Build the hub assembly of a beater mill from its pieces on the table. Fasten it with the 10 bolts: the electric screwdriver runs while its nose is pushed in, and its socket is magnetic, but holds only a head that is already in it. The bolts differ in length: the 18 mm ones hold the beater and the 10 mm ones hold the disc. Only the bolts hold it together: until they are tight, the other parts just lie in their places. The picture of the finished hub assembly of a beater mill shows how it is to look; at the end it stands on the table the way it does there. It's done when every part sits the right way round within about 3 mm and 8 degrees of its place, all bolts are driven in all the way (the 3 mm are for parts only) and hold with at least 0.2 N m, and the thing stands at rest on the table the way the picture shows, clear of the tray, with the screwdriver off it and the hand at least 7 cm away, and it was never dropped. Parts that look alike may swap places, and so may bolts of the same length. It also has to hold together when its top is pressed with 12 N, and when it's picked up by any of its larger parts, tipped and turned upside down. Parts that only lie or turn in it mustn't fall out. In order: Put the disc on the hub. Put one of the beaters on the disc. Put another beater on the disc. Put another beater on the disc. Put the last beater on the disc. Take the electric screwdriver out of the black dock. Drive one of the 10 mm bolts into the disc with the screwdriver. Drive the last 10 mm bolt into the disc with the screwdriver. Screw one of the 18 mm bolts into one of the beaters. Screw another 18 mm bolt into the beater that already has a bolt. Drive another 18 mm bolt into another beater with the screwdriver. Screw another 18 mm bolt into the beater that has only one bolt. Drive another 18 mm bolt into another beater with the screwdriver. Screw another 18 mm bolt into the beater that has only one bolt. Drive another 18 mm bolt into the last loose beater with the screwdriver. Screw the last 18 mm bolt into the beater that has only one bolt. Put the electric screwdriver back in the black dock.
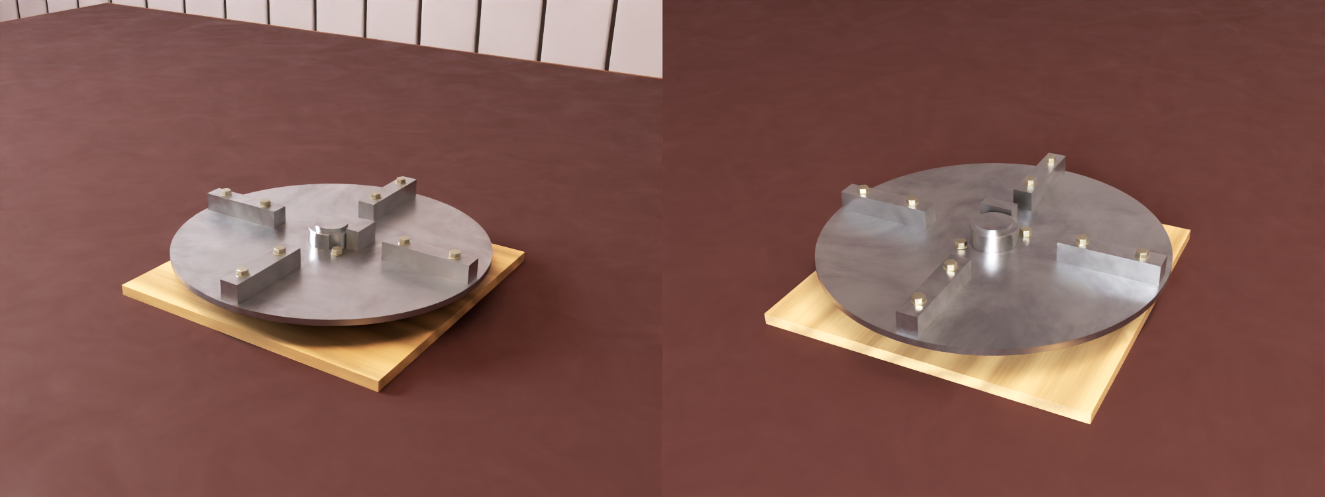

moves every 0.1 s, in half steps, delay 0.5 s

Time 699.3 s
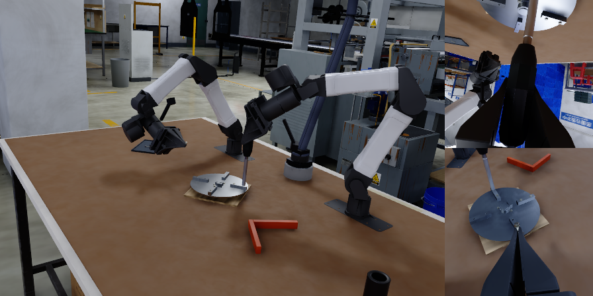C519 R477604561563539433434483427002 L521589543419554523472500404028

hold
hold
hold
hold
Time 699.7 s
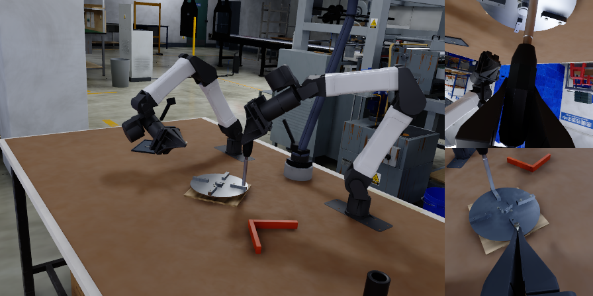C519 R477604561563539433434483427002 L521589543419554523472500404028

hold
hold
hold
hold
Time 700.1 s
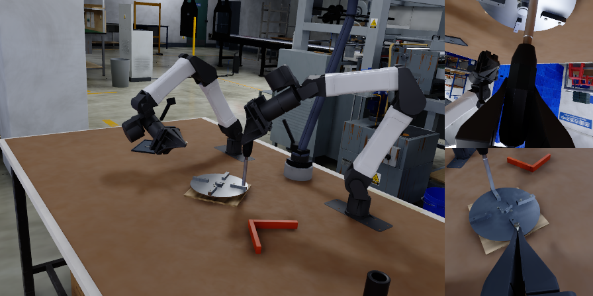C519 R477604561563539433434483427002 L521589543419554523473501404028

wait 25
L556590480486502458500
L523538492492500480500
L496486500498498499500
L474436506504500518500
L461402509508500532500
L455374517511500542500
L457370518513500543500
L463390514511500535500
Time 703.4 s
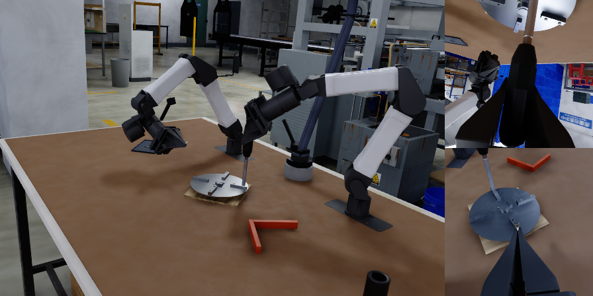C519 R477604561563539433434483427002 L521588542418553523473500404028

L489446508505502516500
L513500498501502498500
L513494498499504497500
L495442504502504508500
